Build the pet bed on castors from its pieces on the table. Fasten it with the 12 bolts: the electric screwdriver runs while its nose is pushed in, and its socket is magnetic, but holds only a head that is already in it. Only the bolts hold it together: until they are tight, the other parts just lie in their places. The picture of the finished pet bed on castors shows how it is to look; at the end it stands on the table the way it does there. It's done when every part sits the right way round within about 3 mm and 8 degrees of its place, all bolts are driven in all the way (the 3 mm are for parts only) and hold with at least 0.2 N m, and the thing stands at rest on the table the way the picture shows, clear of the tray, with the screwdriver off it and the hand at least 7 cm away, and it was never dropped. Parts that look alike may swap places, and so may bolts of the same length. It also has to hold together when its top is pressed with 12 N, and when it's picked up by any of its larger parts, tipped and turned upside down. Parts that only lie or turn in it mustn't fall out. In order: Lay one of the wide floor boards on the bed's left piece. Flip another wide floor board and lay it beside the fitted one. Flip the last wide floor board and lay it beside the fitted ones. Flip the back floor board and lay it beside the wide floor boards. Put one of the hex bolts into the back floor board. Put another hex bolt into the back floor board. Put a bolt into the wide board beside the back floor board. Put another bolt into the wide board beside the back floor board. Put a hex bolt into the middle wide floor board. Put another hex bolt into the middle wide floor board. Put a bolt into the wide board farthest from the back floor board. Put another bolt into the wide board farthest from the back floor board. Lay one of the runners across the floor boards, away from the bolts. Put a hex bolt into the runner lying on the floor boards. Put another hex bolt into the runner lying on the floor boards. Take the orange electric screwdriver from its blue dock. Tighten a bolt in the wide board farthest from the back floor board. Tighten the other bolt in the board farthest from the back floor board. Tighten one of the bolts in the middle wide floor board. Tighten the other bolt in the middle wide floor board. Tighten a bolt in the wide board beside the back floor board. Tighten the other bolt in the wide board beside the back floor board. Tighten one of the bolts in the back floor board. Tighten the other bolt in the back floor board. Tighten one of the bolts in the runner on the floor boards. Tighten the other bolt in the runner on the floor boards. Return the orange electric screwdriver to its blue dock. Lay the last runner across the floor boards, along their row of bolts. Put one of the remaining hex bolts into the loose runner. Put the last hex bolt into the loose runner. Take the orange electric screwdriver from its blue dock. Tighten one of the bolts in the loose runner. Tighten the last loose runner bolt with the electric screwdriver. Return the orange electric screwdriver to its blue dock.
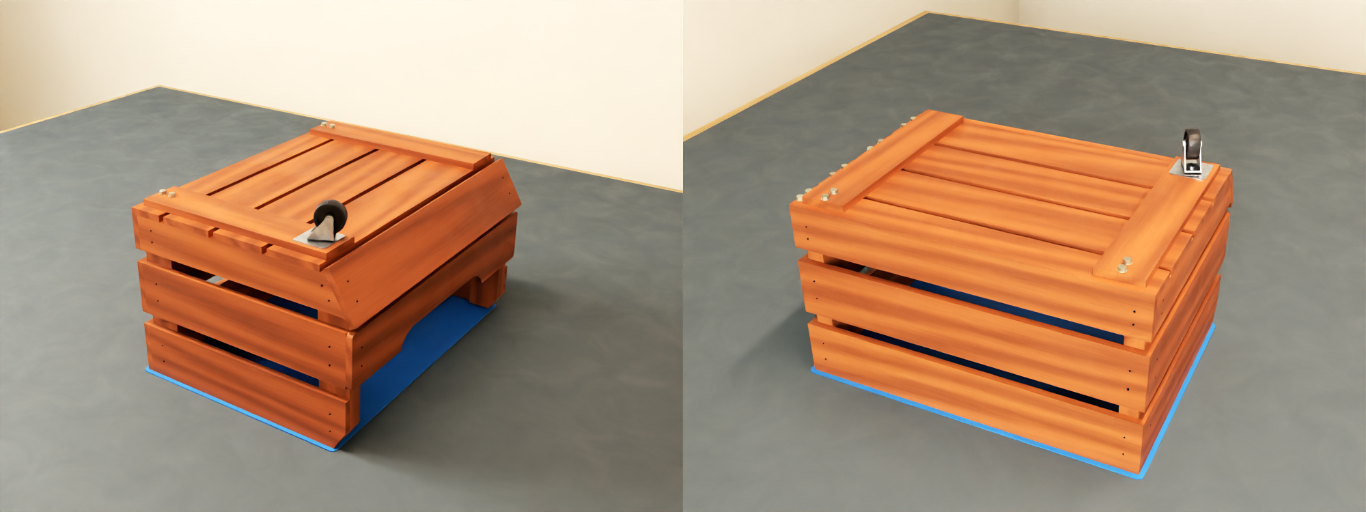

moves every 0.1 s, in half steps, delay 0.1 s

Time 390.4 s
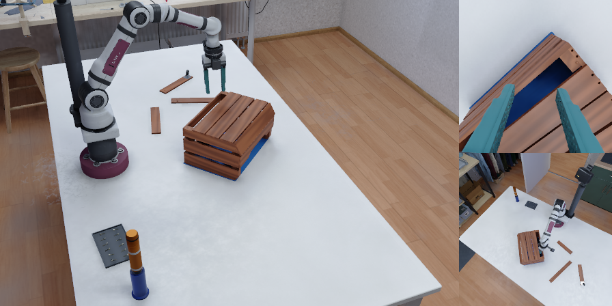C538 R493742656504600497596497529049

R490520579500462503500
R488522582502460501500
R485526583502460501500
R486528581502462501500
R486530581500462503500
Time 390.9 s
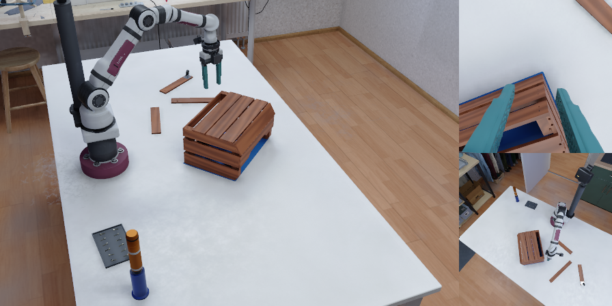C538 R489748677503600497580499560049

R488532580500462503500
R484536577502460501500
R485538573502460501500
R488540570502460501500
R489542565500462503500
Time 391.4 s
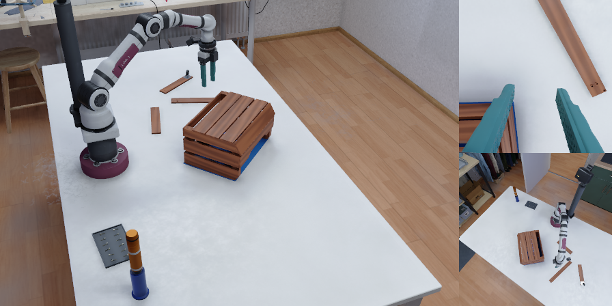C538 R485757697502600497554502584049

R488546560500462503500
R489548555502462501500
R490548551502460501500
R492548542502460501500
R495550532500462503500
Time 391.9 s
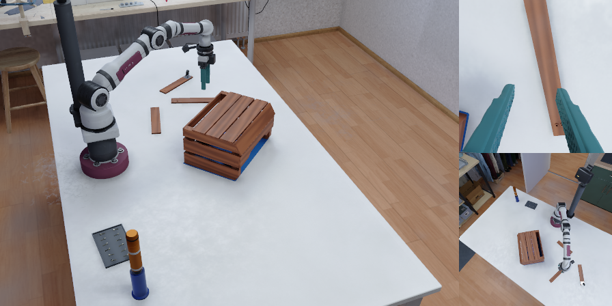C538 R481770712501600496519504598049

R497548520500464503500
R498544512502468501500
R501538506501478498500
R500534503500488500500
R502520501
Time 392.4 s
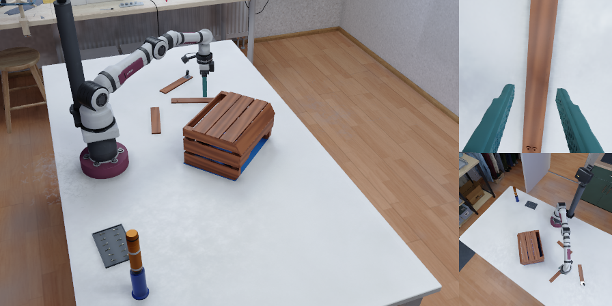C538 R480780715501600496496504600049

hold
hold
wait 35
R500502500
R499514502503500500500
R498526503
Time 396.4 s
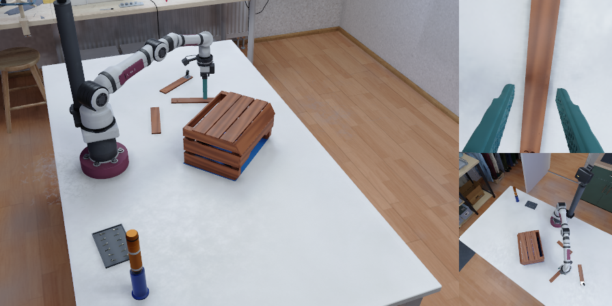C538 R481782715501600496495504600049

R499528502
R500522500
R501514498
R501510498
R500506500
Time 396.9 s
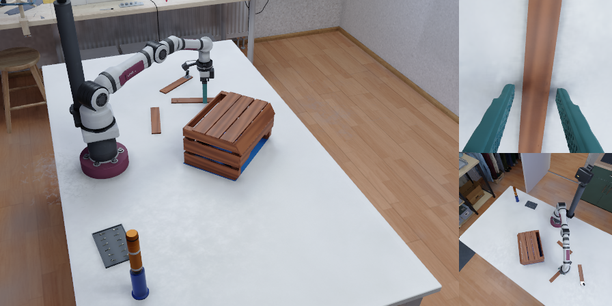C538 R481788715501600497495503600049

R500504500
hold
R502502501502500501460
R502500501500500500460
R500500500500500500460
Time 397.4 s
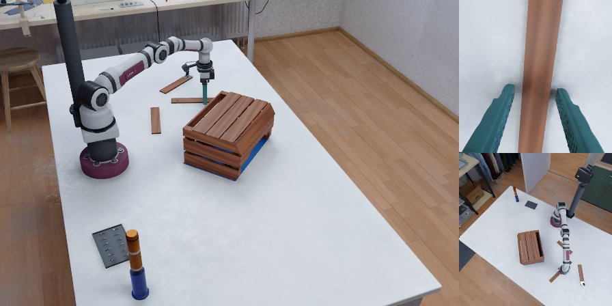C538 R481789715500600498495502600049

R498500499500500500460
R500500500500500500467
hold
hold
R500494500
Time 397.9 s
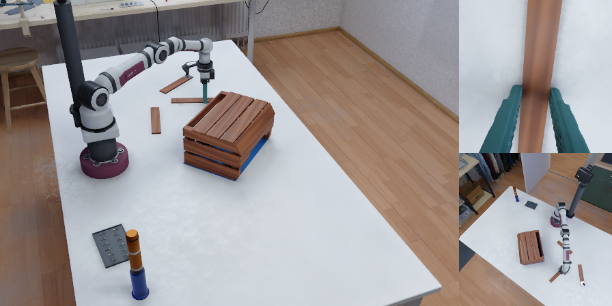C538 R481789715501600498495502600031

R500486500
R500482500
R498484499
R498490499
hold
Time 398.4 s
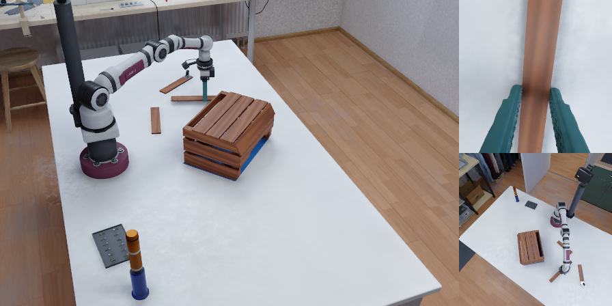C538 R481786715501600498495502600031

hold
hold
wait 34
R500498500
R500484500500504500500
R501468498500510500500
